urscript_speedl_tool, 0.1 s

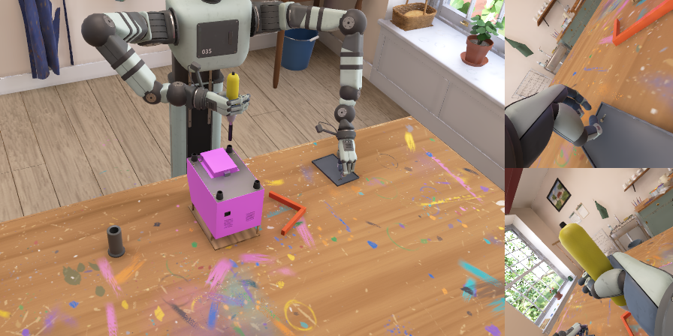R 43 850 1361, 94 -4 35, 35 0 -94, 0, tips 12 48 97, 17 37 103, 4 32 100, -10 37 101. L 380 1187 1457, 1 99 -11, -13 11 98, 5, tips 14 -26 90, 15 -52 92, 6 -36 62, -8 -34 55. Base. Camera 1218, 4 63 78, 100 -7 0

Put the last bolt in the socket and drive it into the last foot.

speedl(in_tool([0.000, 0.000, 0.000, 0.00, 0.00, 0.00]), a=5) # right
rq_move(254) # right
set_thumb([0.000, 0.000, 0.000]) # right
set_index([0.000, 0.000, 0.000]) # right
set_middle([0.000, 0.000, 0.000]) # right
set_ring([0.000, 0.000, 0.000]) # right
speedl(in_tool([-0.004, 0.009, 0.065, -0.01, 0.01, 0.09]), a=5) # left
rq_move(238) # left
set_thumb([0.000, 0.000, 0.000]) # left
set_index([0.000, 0.000, 0.000]) # left
set_middle([0.000, 0.000, 0.000]) # left
set_ring([0.000, 0.000, 0.000]) # left
set_base([0.000, 0.000, 0.00])
